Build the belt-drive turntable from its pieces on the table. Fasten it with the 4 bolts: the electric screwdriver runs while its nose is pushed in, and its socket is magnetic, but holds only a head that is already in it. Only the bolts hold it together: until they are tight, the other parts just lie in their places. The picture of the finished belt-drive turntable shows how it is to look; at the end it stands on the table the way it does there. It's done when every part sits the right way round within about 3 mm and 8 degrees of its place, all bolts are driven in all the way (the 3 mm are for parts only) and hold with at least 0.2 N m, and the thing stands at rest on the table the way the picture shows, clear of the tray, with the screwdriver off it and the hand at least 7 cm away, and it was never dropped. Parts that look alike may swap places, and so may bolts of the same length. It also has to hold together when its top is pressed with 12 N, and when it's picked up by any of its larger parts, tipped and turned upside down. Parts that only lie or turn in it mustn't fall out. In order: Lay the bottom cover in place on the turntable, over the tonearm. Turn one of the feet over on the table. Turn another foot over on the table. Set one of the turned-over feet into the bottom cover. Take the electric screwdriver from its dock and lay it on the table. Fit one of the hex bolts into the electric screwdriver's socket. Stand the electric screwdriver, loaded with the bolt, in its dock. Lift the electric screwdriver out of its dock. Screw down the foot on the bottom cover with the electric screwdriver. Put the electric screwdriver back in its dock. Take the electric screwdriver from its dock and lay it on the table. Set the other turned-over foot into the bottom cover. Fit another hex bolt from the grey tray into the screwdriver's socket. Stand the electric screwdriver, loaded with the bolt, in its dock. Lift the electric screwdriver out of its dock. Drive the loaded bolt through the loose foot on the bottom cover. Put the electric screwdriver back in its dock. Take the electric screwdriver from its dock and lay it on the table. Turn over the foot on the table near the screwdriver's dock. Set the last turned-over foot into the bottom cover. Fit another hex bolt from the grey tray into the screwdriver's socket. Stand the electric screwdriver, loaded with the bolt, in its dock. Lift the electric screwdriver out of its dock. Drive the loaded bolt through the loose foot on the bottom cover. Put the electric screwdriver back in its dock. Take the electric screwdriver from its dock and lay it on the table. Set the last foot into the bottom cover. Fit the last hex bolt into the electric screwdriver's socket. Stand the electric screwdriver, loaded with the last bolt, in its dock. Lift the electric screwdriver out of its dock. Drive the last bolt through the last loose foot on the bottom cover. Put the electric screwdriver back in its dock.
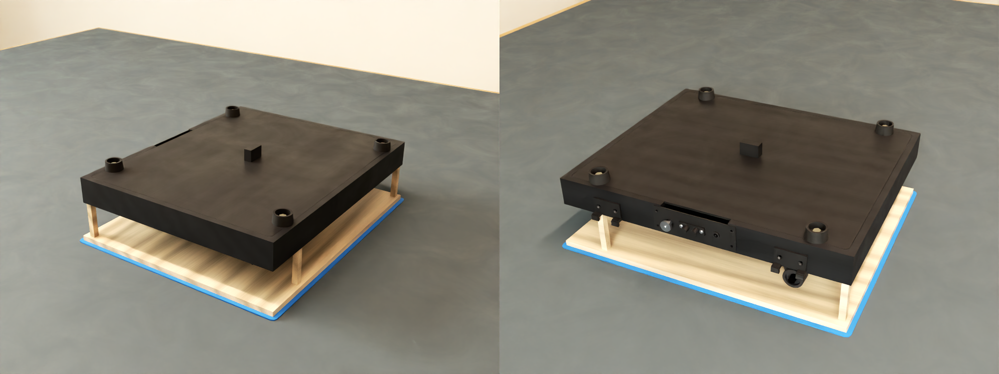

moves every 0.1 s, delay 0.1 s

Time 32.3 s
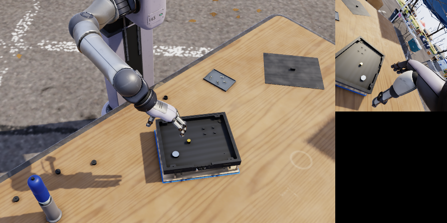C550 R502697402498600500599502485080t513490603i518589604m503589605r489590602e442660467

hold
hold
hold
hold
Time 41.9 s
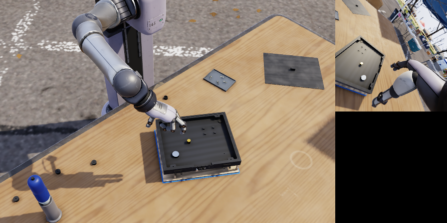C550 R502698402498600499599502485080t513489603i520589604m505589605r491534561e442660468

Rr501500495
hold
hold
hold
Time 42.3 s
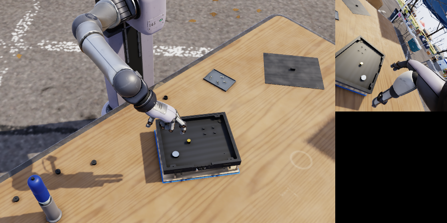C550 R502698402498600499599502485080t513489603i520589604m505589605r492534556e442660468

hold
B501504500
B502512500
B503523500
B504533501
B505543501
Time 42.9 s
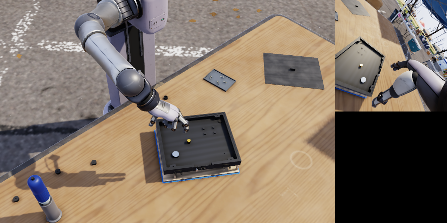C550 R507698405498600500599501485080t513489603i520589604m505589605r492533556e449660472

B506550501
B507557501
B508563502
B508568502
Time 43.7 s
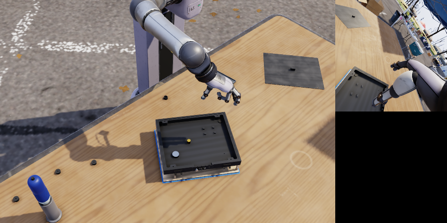C550 R551697434498600499599502485080t513489603i520589604m505589605r492533556e494660501

B508568502
B508564501
B507558501
B506551501
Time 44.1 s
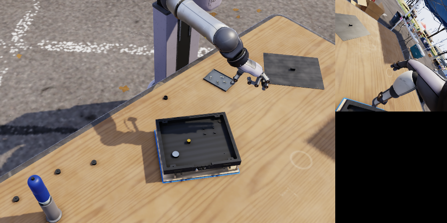C550 R574698450498600499599502486080t513489603i520589604m505589605r492533556e516661516

B505543501
B505534501
B503525501
B502514500
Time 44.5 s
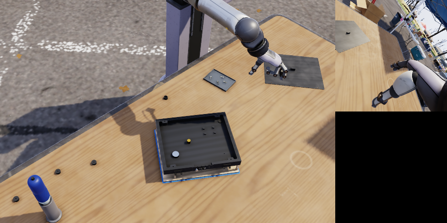C550 R589697460498600499599502486080t513489603i520589604m505589605r492533556e529661525

hold
hold
hold
hold
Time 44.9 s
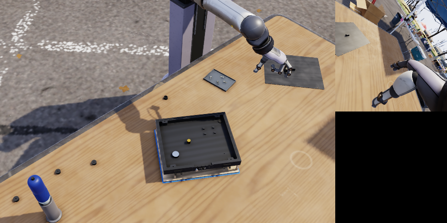C550 R590698460498600499599502486080t513489603i520589604m505589605r492533556e530661525

hold
hold
hold
hold
hold
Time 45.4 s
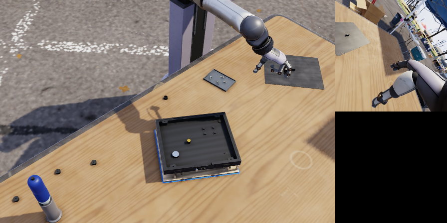C550 R590698461498600499599502486080t513489603i520589604m505589605r492533556e530660525

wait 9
R501500502t500505501i500492501m500495500
R506502506500498500500t500512501i500485501m500488500
R512505511500495500500t500512501i500487500m500488500
R521509519500491500500t500512500i500489500m500488500
R530514526500488500500t500512500i500488500m500488500
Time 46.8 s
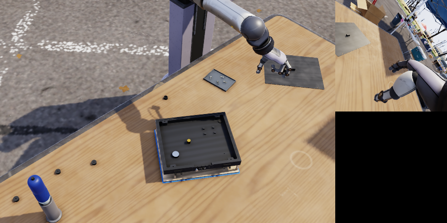C550 R592699462498600499599502489062t513501605i520574605m505578605r492533556e530660525

R539518534500484500500t500512500i500488500m500488500
R545521541500481500500t500512500i500489500m500488500
R549522545500479500500t500510500i500495500m500495500
R551522548500479500500t500503500i500497500m500495500
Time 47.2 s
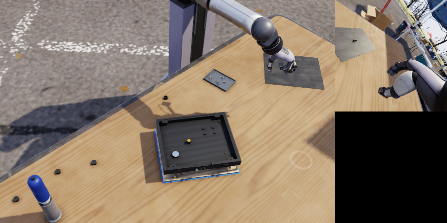C550 R603704472498600499600502505034t513515605i520560605m505563605r492533556e533661525

R551523549500479500500t500503500m500496500
R552523550500478500500t500504499i500496499m500497499
R552524549500478500500t501517496i499491498m500492497r500500498
R551524547500479500500t502526491i499487496m500487495r500500497
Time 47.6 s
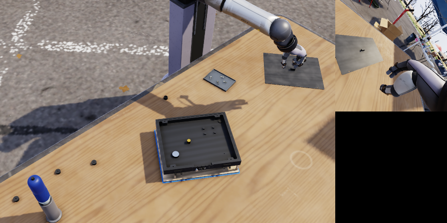C550 R619711486498600499596502527025t513521604i520557605m505559605r492534556e541661524

R547522542500481499500t500497501i500503501m500501501r499500500
R540519537500484499500t499487503i501508502
R531515528500487499500r500500502
R522511521500491500500
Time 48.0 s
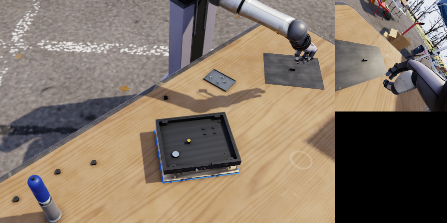C550 R633718499499600498589502546020t513524604i520557605m505557605r491533555e552664524

R513506513500494500500
hold
hold
hold
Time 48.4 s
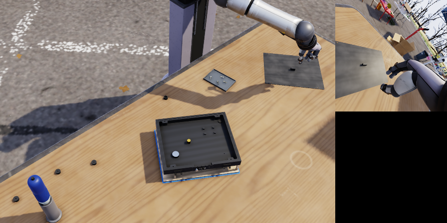C550 R637720503499600498586502552026t512520604i520558605m505558605r492533556e555665525

hold
hold
hold
hold
hold
hold
R500499501
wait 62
Rt500502500i500498500m500498500
R500501503500498500500t500504500
R500503505500496500500t501509498i499495499m500496499r500500498
R500506508500492500500t501515496i499493498m500493497
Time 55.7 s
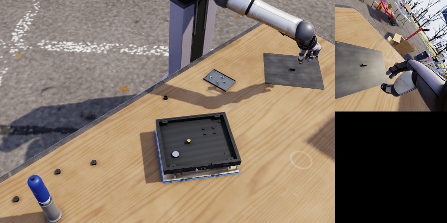C550 R637721503499600498585502553019t513524604i520556605m505556605r492534555e555665524

R501509511500487500500t500498500i500501500m500501500r500500501e505511498
R502513514500483500500t499493502r500500501
R503516517500479500500m500504502
R503519519500477500500
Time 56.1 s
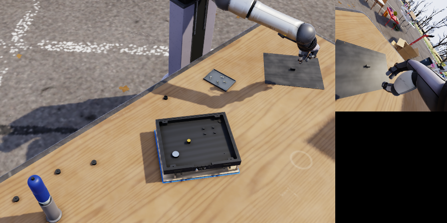C550 R637724506499600498576502565021t512523604i520556605m505556605r492533555e557669524

R503520520500475500500
R502521521500474500500
R502520521500474500500
R502520521500474500500
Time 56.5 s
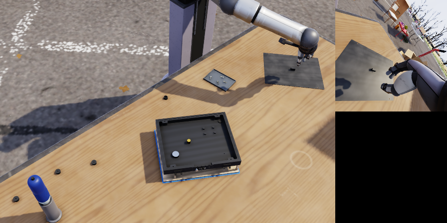C550 R638731512500600498556502583022t512522605i520557605m505557605r492534555e563673524

R502520521500474500500
R503520521500475500500
R504521522500475500500
R504523522500478500500
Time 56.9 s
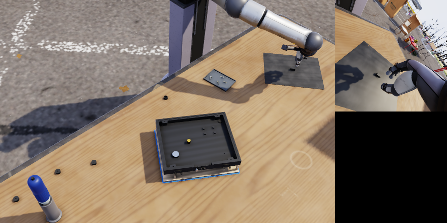C550 R639737518500600498532501595022t512522605i520557605m505557605r492534555e569677526

R503526523500480500500
R502525519500486500500
R502523514
R501516508
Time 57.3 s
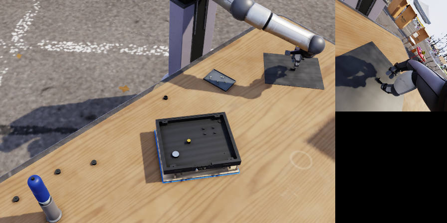C550 R639745524500600499515501599022t512522605i520557605m505557605r492534555e574681528

hold
R500503502
hold
hold
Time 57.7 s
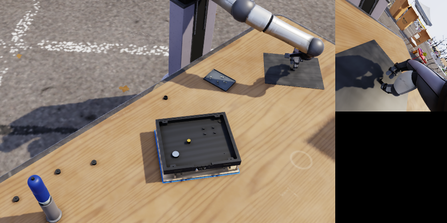C550 R640747525500600499514501599022t512522605i520557605m505557605r492534555e574682528

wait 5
R500500501
R500504501
R500507501
R500509501
R500508501
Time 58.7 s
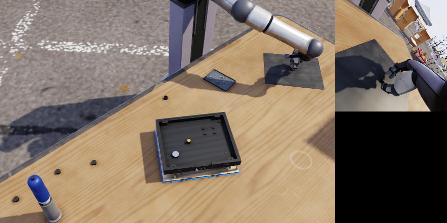C550 R640749525500600499514501599022t512522605i520557605m505557605r492534555e574684528

R500507501
R500506501
hold
hold
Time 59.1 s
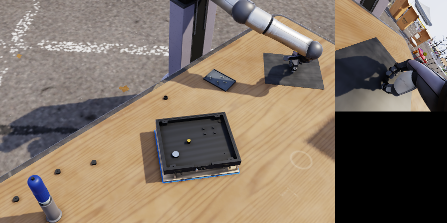C550 R640751525500600499514501599022t512522605i520557605m505557605r492534555e575685528

hold
hold
hold
Rt501500500
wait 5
Rt501501500
hold
hold
R500500501
hold
hold
R501501501
Rt499500500
hold
Rt499500500
hold
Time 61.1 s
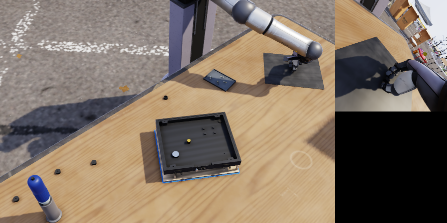C550 R640751525500600499514501599022t512522604i520557605m506556605r492534555e575685528

hold
hold
Rt499499500
hold
Rt498499500
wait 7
Rm501500500
Rt498499500
hold
hold
R500500501
Rm499500500
hold
Rm499501500
hold
hold
hold
Rt499499501
Rm500499500
hold
hold
Rt499499500
hold
hold
hold
hold
hold
hold
Rt499499499
hold
hold
Rt500499500
hold
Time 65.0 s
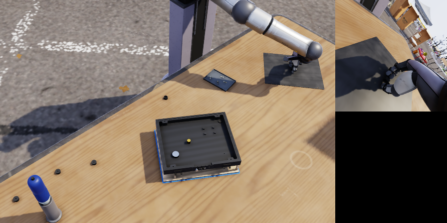C550 R640751525500600499514501599022t512522604i520557605m505556605r492534555e575685528

Rt501506499i500497499m500497499r500500499
Rt502513497i499494499m500494498r500500498
R500500501t501500500i500501500m500501500r500500499
Rt500495501i500503501r500500501
Rt499492502i501504501
Ri501503501
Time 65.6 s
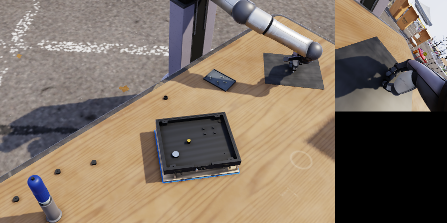C550 R640752525500600499514501599018t513524604i519555605m505556605r492533555e575685528

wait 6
Rt500498501
hold
hold
hold
Rt500498500i500499500
hold
hold
hold
hold
Ri499500500
hold
hold
hold
hold
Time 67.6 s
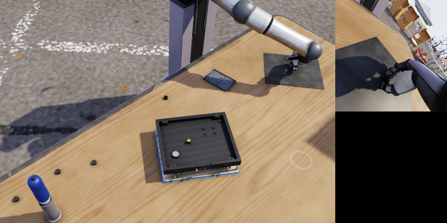C550 R640751525500600499514501599022t513522605i520556605m505556605r492534555e575685528

hold
hold
hold
Ri501500499
hold
hold
Rt500498500i500500501
hold
hold
hold
hold
hold
Rt501500500
Rt500501500
Ri499500499
Rt500501500
hold
hold
Rt500501500
hold
hold
hold
hold
hold
Rt500501500
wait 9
Rt500502500
R500500501
R500498500i501500501
hold
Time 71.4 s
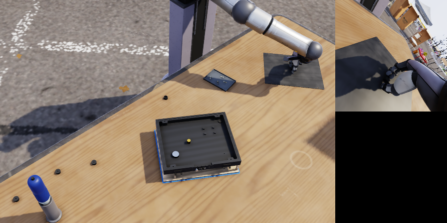C550 R640751524500600498514501599022t513522605i519557605m505556605r492534555e575685528

Rt500501500
Rt500499500
Rt500502500i500497500m500499501
Rt500505500i500494500m500496501
Rm500495500
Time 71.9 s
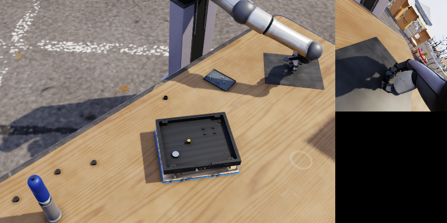C550 R640751524500600499514501599017t513525605i520554606m505555606r492534555e575685528

Rt500502499i500498499m500498499
Rt500506499i499496499m500497499r500500499
Rt501510497i499494498m500495498r500500498
Rt501513496i499493498m500493498r500500497
hold
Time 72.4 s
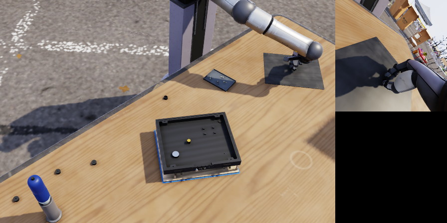C550 R640751524500600499514501599005t513532603i520549605m505550604r492534554e575685528

Ri499494498r500500498
Rt501510496r500500498
Ri499494498r500500498
Rm500496498r500500498
Rr500500498
Rt501510497r500501498
hold
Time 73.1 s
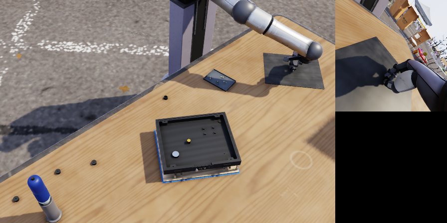C550 R640751524500600499514501599003t513532604i520548605m505549604r492535548e575685528

Rr500501499
Ri499493498r500501499
Rt501511496
Rr500501499
hold
hold
hold
hold
hold
hold
hold
hold
hold
hold
hold
hold
hold
hold
hold
hold
hold
Rt502511496
hold
hold
hold
hold
hold
hold
Ri498493497
hold
hold
hold
hold
Rt501511496
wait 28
Ri499493498m499496499
hold
hold
hold
hold
hold
hold
hold
hold
hold
hold
hold
hold
hold
hold
hold
Rt501510496
hold
hold
hold
hold
Rt500511496i499493497
hold
hold
hold
hold
hold
hold
hold
hold
hold
hold
hold
Rt501510496
hold
hold
R500497501
R500492501
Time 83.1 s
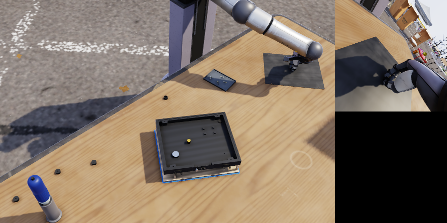C550 R640751524500600499514501599003t513532603i520547605m504548604r492536547e575685528

R500483500
R500471500
R500459501
R500449502
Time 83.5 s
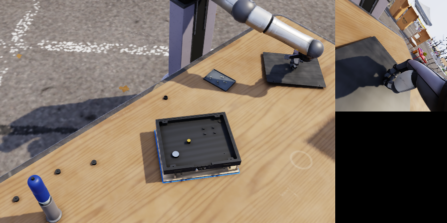C550 R640746524500600499514501599003t513532603i520547605m504548605r492536547e574681528

R500445502
R500448502e495478501
R500455501
R500465501
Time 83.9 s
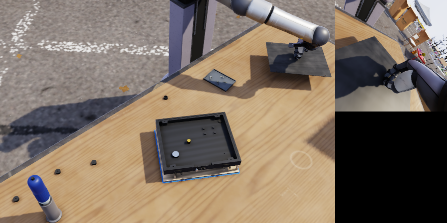C550 R640731524501600499514501599003t513532603i520547605m504548605r492536547e572674528

R500474501
R500484501
Rm500496498
hold
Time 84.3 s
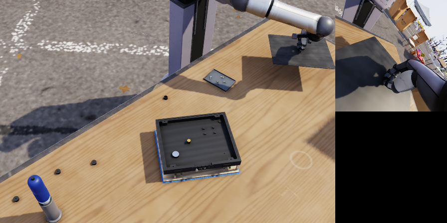C550 R640723524500600499514501599003t513532603i520547605m504548605r492536547e572671529

hold
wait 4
Rt502510497
hold
Re499505498
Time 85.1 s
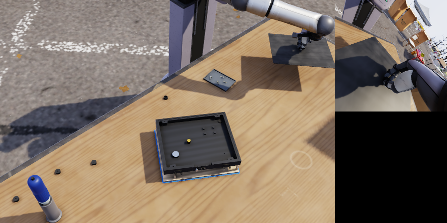C550 R640723524500600499514501599003t513532604i520547605m505548604r492536547e572671529

Rt501511496i498493497e497511496
Re496516494
Rm500495497e496519494
Rm500495498e497519495
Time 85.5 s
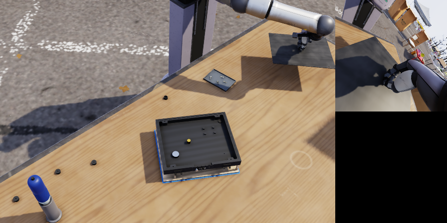C550 R640723524500600499514501599003t513532604i519547605m505548604r492536547e571675528

Rt502511496
hold
hold
hold
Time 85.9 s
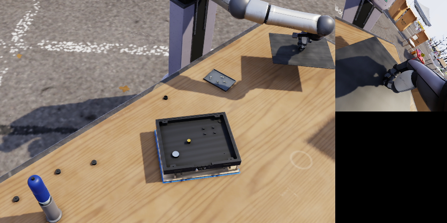C550 R640723524500600499514501599003t513532604i519547604m505548604r492536547e571678527

hold
Ri499493498
hold
hold
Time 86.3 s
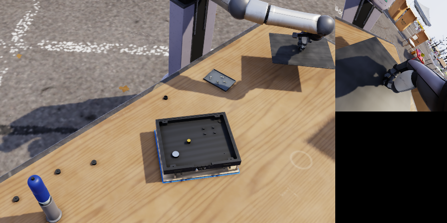C550 R640723524500600499514501599003t513532604i519547605m505548604r492536547e571678527

hold
hold
hold
B500495500
B500481500
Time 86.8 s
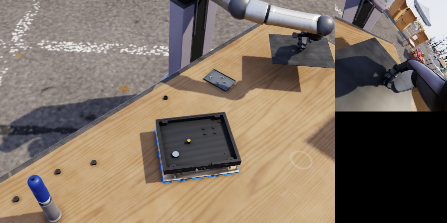C550 R640723524500600499514501599003t513532604i519547605m505548604r492536547e570678527

B500465500
B499456500
B499457500
B499467500
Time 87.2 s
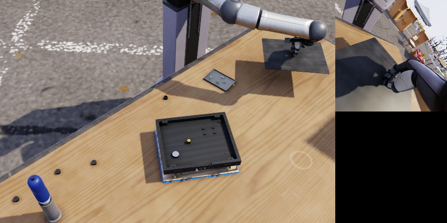C550 R627723513501600499514501599003t513532604i519547605m505548605r492536547e558678516

B500484500
hold
hold
hold
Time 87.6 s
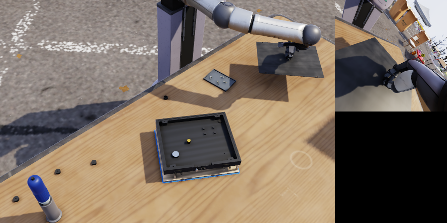C550 R625723511500600498514501599003t513532604i519547605m505548605r492536547e556678514

hold
hold
hold
hold
